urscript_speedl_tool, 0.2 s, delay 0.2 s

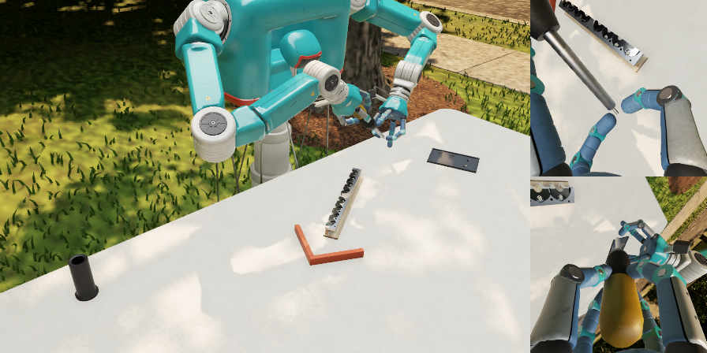R 258 504 1128, 59 64 49, 61 -75 26, 26, tips 0 -19 123, 21 0 122, 0 21 123, -19 0 123. L 352 620 1211, -37 74 -56, -84 0 55, 13, tips 0 13 111, 96 0 108, 0 -13 111, -96 0 108. Base. Camera 734, 0 53 85, 100 0 0

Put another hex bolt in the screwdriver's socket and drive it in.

speedl(in_tool([0.012, -0.005, -0.039, 0.04, -0.01, 0.00]), a=5) # right
rq_move(232) # right
set_thumb([0.000, 0.000, 0.000]) # right
set_index([0.000, 0.000, 0.000]) # right
set_middle([0.000, 0.000, 0.000]) # right
set_ring([0.005, 0.000, -0.003]) # right
speedl(in_tool([-0.030, -0.039, -0.054, 0.00, 0.00, 0.00]), a=5) # left
rq_move(229) # left
set_thumb([0.000, 0.000, 0.000]) # left
set_index([0.000, 0.000, 0.000]) # left
set_middle([0.000, 0.000, 0.000]) # left
set_ring([0.000, 0.000, 0.000]) # left
set_base([0.000, 0.000, 0.00])
